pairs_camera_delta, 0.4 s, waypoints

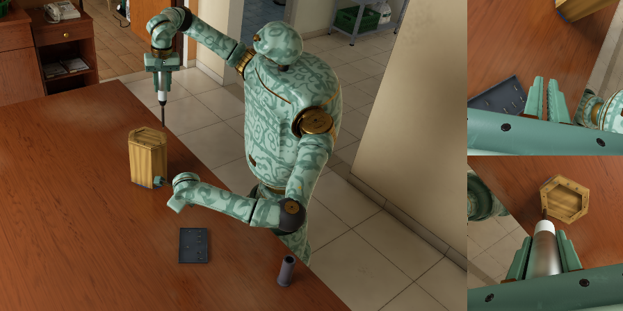R -244 -233 1439, -9 78 62, -96 9 -25, 31. L -170 142 1366, -20 24 95, 58 -76 31, 8. Base. Camera 1133, 9 -78 -62

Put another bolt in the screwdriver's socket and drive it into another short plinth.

R: position x=+1 y=+2 z=+2 grip=-31 | L: position x=+44 y=+80 z=-20 rotation rx=-17.6 ry=-7.5 rz=-22.4 grip=+1 | base forward=+0 left=+0 turn_left=+0.0
